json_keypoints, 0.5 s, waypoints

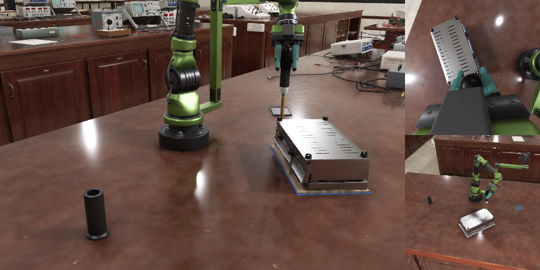R 279 154 268, 26 -44 -86, -87 -50 -1, 39. Camera 789 -906 479, -58 74 -35, 79 62 0
{"arm": {"points": [247.2, 206.3, 371.1, 304.1, 168.5, 268.2, 252.9, 138.8, 267.8]}}

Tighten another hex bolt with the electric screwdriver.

{"arm": {"points": [246.9, 206.7, 371.7, 299.6, 166.3, 268.7, 257.0, 141.6, 268.4]}}
